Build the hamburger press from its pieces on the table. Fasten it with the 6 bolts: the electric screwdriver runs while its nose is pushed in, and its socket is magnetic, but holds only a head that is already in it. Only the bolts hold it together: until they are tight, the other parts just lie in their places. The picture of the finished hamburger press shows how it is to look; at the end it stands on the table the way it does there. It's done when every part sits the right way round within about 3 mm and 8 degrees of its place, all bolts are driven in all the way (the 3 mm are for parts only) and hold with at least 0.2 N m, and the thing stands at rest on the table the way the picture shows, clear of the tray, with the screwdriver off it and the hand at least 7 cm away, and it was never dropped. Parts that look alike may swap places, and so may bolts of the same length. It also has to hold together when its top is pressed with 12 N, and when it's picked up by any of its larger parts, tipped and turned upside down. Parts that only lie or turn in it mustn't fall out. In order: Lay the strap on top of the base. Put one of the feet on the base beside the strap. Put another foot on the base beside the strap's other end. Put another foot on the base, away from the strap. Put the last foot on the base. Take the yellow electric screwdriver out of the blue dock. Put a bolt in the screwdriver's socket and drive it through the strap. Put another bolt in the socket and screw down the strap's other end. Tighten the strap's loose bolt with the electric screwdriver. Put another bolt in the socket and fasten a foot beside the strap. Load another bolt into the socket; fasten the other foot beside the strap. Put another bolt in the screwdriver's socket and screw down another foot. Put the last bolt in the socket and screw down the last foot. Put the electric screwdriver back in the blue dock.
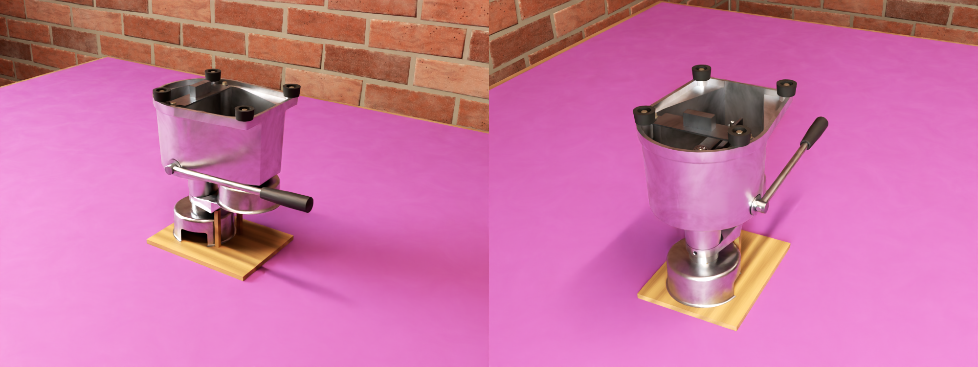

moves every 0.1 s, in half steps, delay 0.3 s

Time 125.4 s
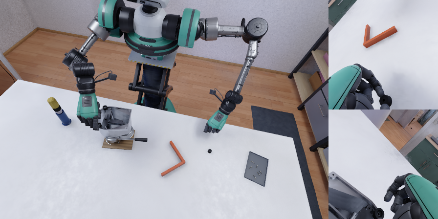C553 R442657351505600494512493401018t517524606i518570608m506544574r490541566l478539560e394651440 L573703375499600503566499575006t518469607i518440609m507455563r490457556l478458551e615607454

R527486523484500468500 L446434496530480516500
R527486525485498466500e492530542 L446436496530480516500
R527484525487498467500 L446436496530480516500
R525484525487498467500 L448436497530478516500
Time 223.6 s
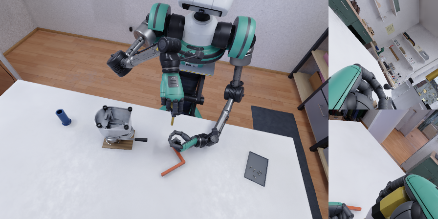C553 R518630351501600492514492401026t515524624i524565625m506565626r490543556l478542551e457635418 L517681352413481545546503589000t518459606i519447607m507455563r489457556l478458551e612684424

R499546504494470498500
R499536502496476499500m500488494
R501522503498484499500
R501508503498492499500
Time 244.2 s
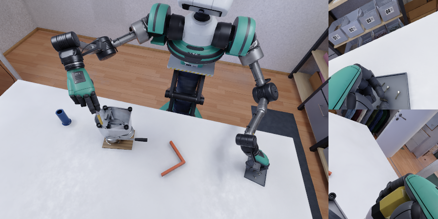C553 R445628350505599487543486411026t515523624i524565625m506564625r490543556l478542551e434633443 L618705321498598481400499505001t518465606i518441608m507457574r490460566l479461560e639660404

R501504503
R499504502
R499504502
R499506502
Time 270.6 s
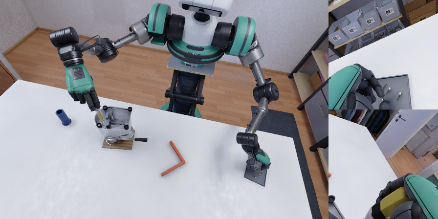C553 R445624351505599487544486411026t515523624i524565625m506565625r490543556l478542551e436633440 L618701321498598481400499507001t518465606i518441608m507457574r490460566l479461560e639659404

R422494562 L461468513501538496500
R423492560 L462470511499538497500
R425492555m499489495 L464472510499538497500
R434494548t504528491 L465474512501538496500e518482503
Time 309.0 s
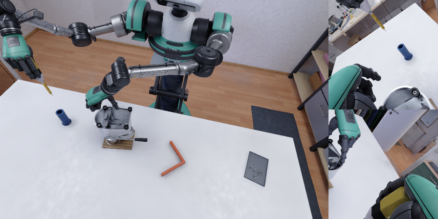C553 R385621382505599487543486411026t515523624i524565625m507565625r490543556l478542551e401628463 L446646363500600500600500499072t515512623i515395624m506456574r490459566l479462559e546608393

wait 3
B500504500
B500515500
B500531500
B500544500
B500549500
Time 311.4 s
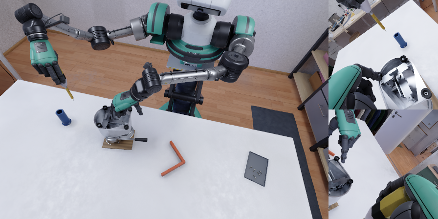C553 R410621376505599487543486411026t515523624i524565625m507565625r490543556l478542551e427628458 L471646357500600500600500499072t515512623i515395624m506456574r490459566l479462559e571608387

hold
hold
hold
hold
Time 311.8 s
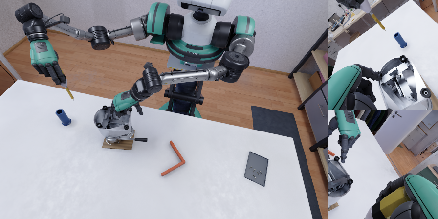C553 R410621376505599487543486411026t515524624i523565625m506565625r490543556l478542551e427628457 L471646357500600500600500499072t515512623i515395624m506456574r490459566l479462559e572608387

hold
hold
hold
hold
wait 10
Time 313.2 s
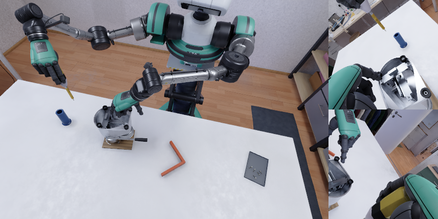C553 R410621376505599487543486411026t515524624i523565625m506565625r490543556l478542551e427628457 L471646357500600500600500499072t515512623i515395624m506456574r490459566l479462559e572608387

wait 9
Rt502528490
Lt500494502i500506502
R508496497 L507500498500496500500t500488502i500514502
R518496492 L517504496499490502500t501485500i500517497
R533494481 L535508492499480502500t500489498i500512494
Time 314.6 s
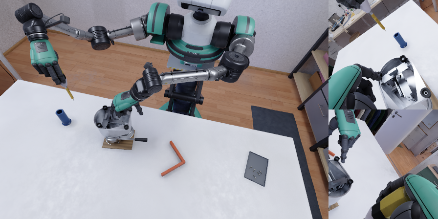C553 R410621376505599487543486411026t515524624i523565625m506565625r490543556l478542551e427628457 L471646357500600500600500499071t515512623i515395624m506456574r490459566l479462559e572608387

R548494469 L552514488501470503500t500492494i500510487
R565494459497500501500t504528491i498485495 L563516486500464504500t500491488i501511486
R576496452m500488495 L569520484500462504500t501490485i501510490
R582496448497500501500 L568520485500462504500t501490488i501510495e579480490
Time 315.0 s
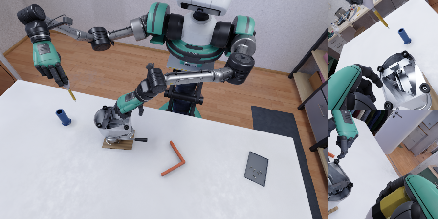C553 R414620373505599487543486411026t514524624i523565625m506565625r490543556l478542551e427629456 L476647356499600499600501510045t515496623i515414620m506456574r490459566l479462559e577608385

R587498446497500501500 L567522487501462503500t501488494i501509499
R585498447496500500500 L565524487501462503500t501490498i502512500
R580502447 L566528485501462503500t501489499i501511500
R561510457 L563524481500462504500i501505500
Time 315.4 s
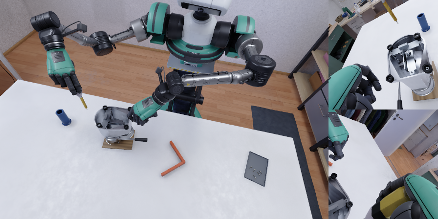C553 R430620362504599486543485411026t515523624i524565625m507565625r490543556l478542551e430631450 L489651352496600499593504536026t516483608i517428608m506456574r490459566l479462559e595605381

R541522473497500501500 L561522485500460504500i500503500e548488503
R518528488 L561522485501460503500t500494500i500502500
R504524495 L564522484499462502500t500502499i501505498r500500499l500499500
R498510499 L564518484499462502500t501493496i502512494m500500497r500500497l500499498
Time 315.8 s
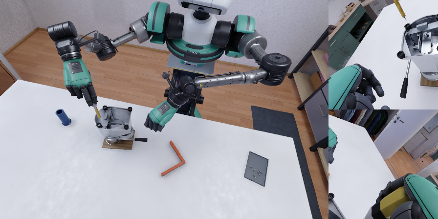C553 R445622352504599484544484411026t515523624i524565625m507565625r490543556l478542551e434633442 L503657349493600498579507560008t517470606i518439608m506456574r490459566l479462559e608603380

L567524487501462503500t502486492i504517490l501500497
L565524487501462503500t502484492i503514491m500500497r500500497l501500497e536504507
L564524484501460503500t499505504i498490505m500500503r500500502l500500502
L562522483499460502500t499504503m500500502r500500502
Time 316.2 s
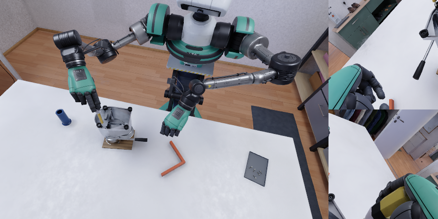C553 R446627351503599483543484411026t515523624i524565625m507565625r490543556l478542551e435637442 L516662345491600496559508580000t518466604i520448604m506456572r490459564l479461558e617603382

L560526484499462502500t499504503m500500502
L561526487501462503500m500500501r500500501
L566526489500462504500e529508509
L570524491500462504500
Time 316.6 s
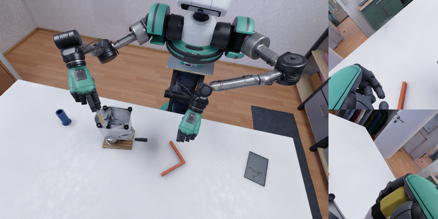C553 R446627351503599483544484411026t515523624i524565625m507565625r490543556l478542551e435637442 L529667342490599494534509594001t518465606i518442607m506457573r490459565l479461559e625604383

L569520488499462502500
L566520489499462502500
L564520488501462503500
L563520488501460503500e516506508
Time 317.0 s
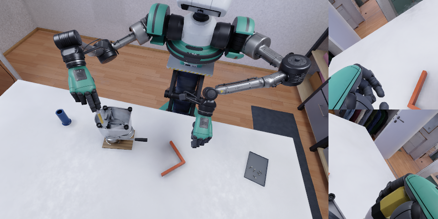C553 R446627351503599483544484411026t515523624i524565625m507565625r490543556l478542551e434637442 L541672339489599492510510599002t517465606i518441608m506457574r490460566l479461559e631607385

L563520486501460503500
L566520485499462502500
L569526488501462503500
L565522487499462504500
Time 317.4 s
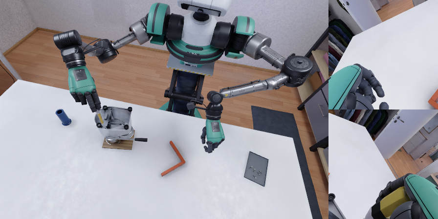C553 R446627351503599483544484411026t515523624i524565625m507565625r490543556l478542551e435637443 L556676336490599489479509597002t517465606i518441608m506457574r490460566l479461559e636610387

L564524484499462502500e513508505
Ri497484495 L565524482501460503500
L565524482501460503500
L564522484500462504500
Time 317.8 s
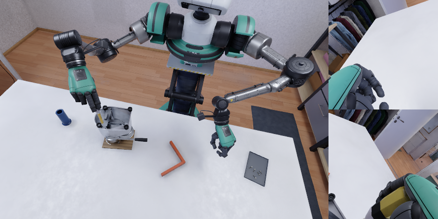C553 R446627351503599483544484411026t515523624i524565625m507565625r490543556l478542551e435636443 L570682333490599486453508588002t517465606i518441608m506457574r490460566l479461559e640613389

L566520485499462504500
L563520486499462502500e505506504
L558522484501462503500
L557524486501462503500
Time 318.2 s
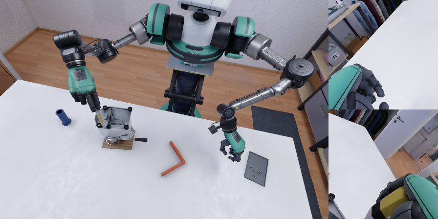C553 R446627351503599483544484411026t515523624i523565626m507564625r490543556l478542551e434637443 L584687329492598484430506571002t517465606i518441608m506457574r490460566l479461559e643615390

L559526486499460502500
L563522488499460504500
L567520487500462504500
L568522490500462504500e505506504
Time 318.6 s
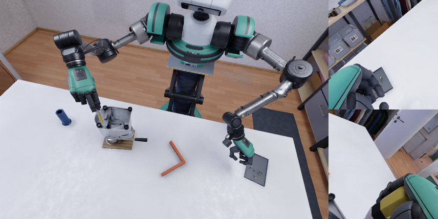C553 R446627351503599483544484411026t515523624i523565626m507564625r490543556l478542551e435636443 L596692326495598482413504549002t517465606i518441608m506457574r490460566l479461559e644617391

L566524491499462502500
L557528492499466502500
L549536491501472503500
L531532493499482502500
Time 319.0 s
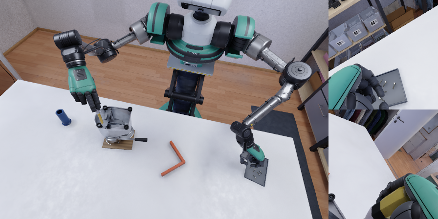C553 R446627351503599483544484411026t515523624i523565626m507564625r490543556l478542551e435636443 L609696323497598481403501526002t517465606i518441608m506457574r490460566l479461559e645620392

L513526499
L504514501500498500500
hold
hold
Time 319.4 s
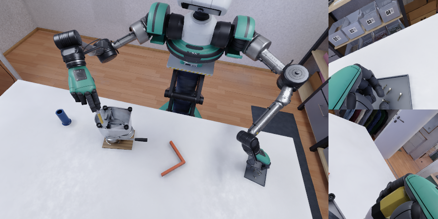C553 R446627351503599483544484411026t515523624i523565626m507564625r490543556l478542551e435636443 L619703321499598481400500505002t517465606i518441608m506457574r490460566l479461559e644623391

hold
hold
hold
hold
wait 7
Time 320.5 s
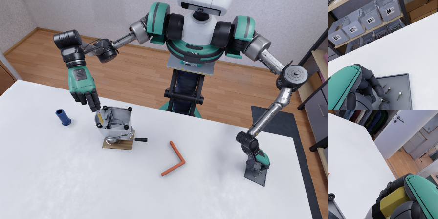C553 R446627351503599483544484411026t515523624i523565626m507564625r490543556l478542551e435636443 L619705321499598481400500505002t517465606i518441608m506457574r490460566l479461559e644624391

hold
hold
hold
hold
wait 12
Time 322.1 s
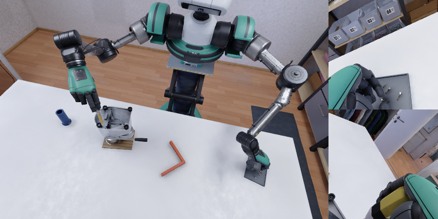C553 R446627351503599483544484411026t515523624i523565626m507564625r490543556l478542551e435636443 L619705321499598481400500505002t517465606i518441608m506457574r490460566l479461559e644624391

hold
hold
hold
hold
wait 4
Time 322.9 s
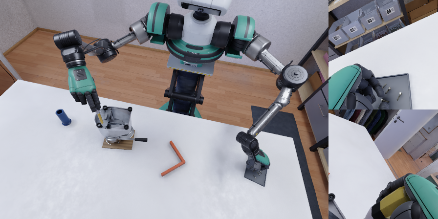C553 R446627351503599483544484411026t515523624i523565626m507564625r490543556l478542551e435636443 L619705321499598481400500505002t517465606i518441608m506457574r490460566l479461559e644624391

hold
hold
hold
hold
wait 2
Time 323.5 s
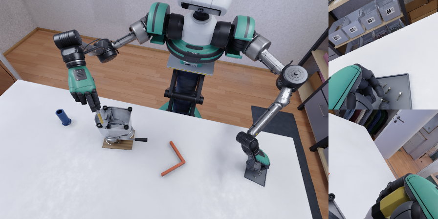C553 R446627351503599483544484411026t515523624i523565626m507564625r490543556l478542551e435636443 L619705321499598481400500505002t517465606i518441608m506457574r490460566l479461559e644624391

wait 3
Ri498485495
hold
hold
Rt502528491
hold
hold
Rt503528491
hold
hold
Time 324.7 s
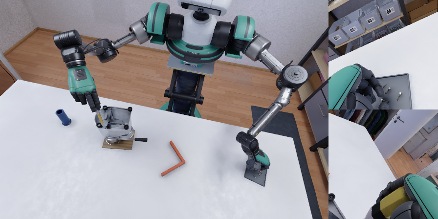C553 R446627351503599483544484411026t515523624i523565626m507565625r490543556l478542551e435636443 L619705321499598481400500505002t517465606i518441608m506457574r490460566l479461559e644624391

hold
hold
hold
hold
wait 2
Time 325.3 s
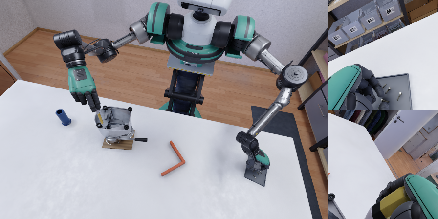C553 R446627351503599483544484411026t515523624i523565626m507565625r490543556l478542551e435636443 L619705321499598481400500505002t517465606i518441608m506457574r490460566l479461559e644624391

hold
hold
hold
hold
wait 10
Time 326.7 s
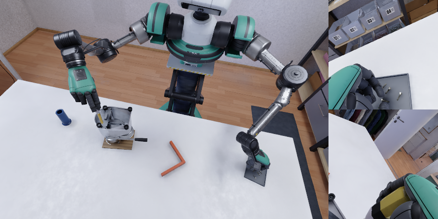C553 R446627351503599483544484411026t515523624i523565626m507565625r490543556l478542551e435636443 L619705321499598481400500505002t517465606i518441608m506457574r490460566l479461559e644624391

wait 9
R500500500
R500502500
R501504498
R501504498
R502506501
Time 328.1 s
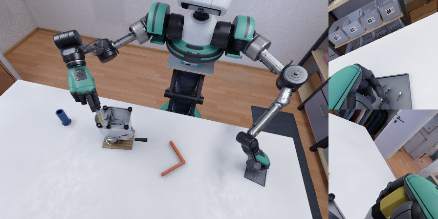C553 R446627351503599483544484411026t515523624i523565626m507565625r490543556l478542551e435636443 L619705321499598481400500505002t517465606i518441608m506457574r490460566l479461559e644624391

R500504500
R500504500
R500504500
R499506502
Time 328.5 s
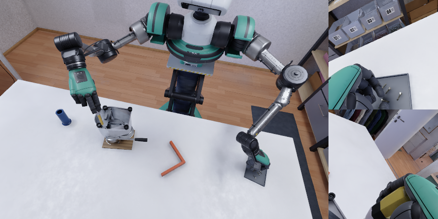C553 R446629350503599484544484411026t515523624i523565626m507565625r490543556l478542551e435637443 L619705321499598481400500505002t517465606i518441608m506457574r490460566l479461559e644624391

R499504502
R501502503t504528491
R502500501
R502500501
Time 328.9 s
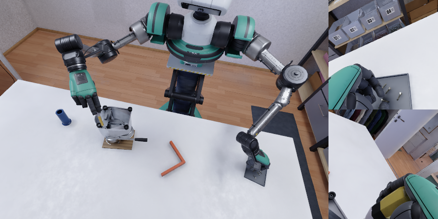C553 R446630350503599483544484411026t515523624i523565626m507565625r490543556l478542551e435638444 L619705321499598481400500505002t517465606i518441608m506457574r490460566l479461559e644624391

hold
R499496502
hold
Rt503528491
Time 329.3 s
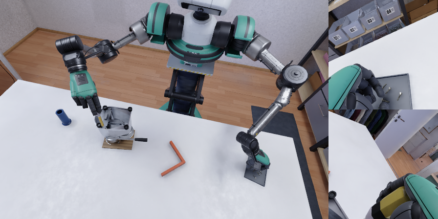C553 R446631350503599483544484411026t515523624i523565626m507564625r490543556l478542551e435638444 L619705321499598481400500505002t517465606i518441608m506457574r490460566l479461559e644624391

hold
R502496501
Rt502528491
hold
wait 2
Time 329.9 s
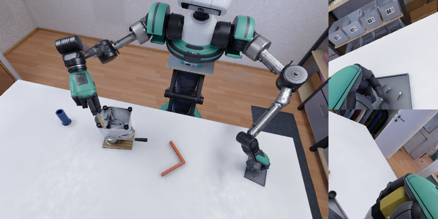C553 R446631350503599483544484411026t515523624i523565626m507564625r490543556l478542551e435638444 L619705321499598481400500505002t517465606i518441608m506457574r490460566l479461559e644624391

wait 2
Rm499488494
R499494502
R499492502i499485495
hold
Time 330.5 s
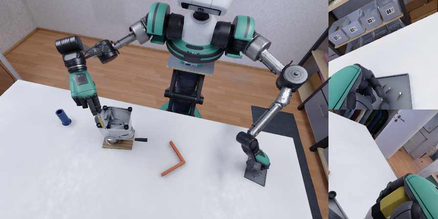C553 R446631350503599483544484411026t515523624i523565626m507564625r490543556l478542551e435638444 L619705321499598481400500505002t517465606i518441608m506457574r490460566l479461559e644624391

hold
hold
hold
hold
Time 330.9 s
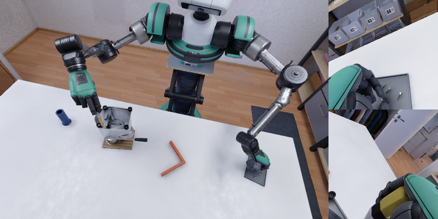C553 R446630350503599483544484411026t515523624i525565625m506564625r490543556l478542551e435638444 L619705321499598481400500505002t517465606i518441608m506457574r490460566l479461559e644624391

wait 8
Rm500488495
hold
Rt503527492
Rm499488495
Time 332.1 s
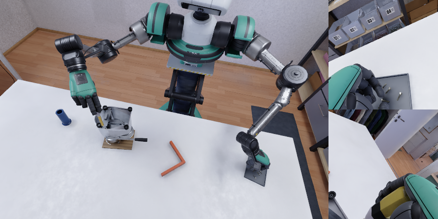C553 R446630350503599483544484411026t515523624i525565625m506564625r490543556l478542551e435638444 L619705321499598481400500505002t517465606i518441608m506457574r490460566l479461559e644624391

hold
Rt504528491
Ri497485494
R501498503
R502500501
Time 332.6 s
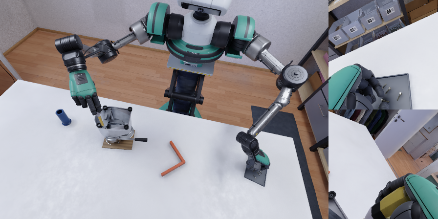C553 R446630350503599483544484411026t515523624i525565625m506564625r490543556l478542551e435638444 L619705321499598481400500505002t517465606i518441608m506457574r490460566l479461559e644624391

R502502501
R502502501
hold
R499498502
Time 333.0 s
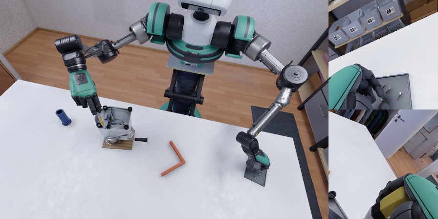C553 R446631350503599483543484411026t515523624i524565625m506564625r490543556l478542551e435638444 L619705321499598481400500505002t517465606i518441608m506457574r490460566l479461559e644624391

hold
hold
hold
hold
hold
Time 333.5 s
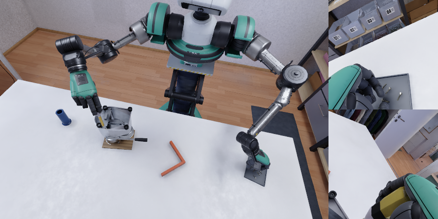C553 R446631350503599483544484411026t515523624i524565625m506564625r490543556l478542551e435638444 L619705321499598481400500505002t517465606i518441608m506457574r490460566l479461559e644624391

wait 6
R500494500
R500492500
hold
hold
hold
hold
hold
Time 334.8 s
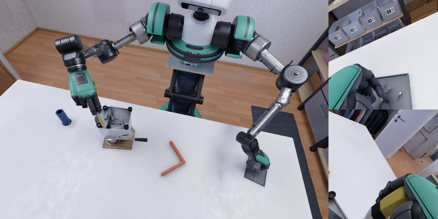C553 R446631350503599483544484411026t515523624i524565625m506564625r490543556l478542551e435638444 L619705321499598481400500505002t517465606i518441608m506457574r490460566l479461559e644624391

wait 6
Rt503528491
hold
hold
hold
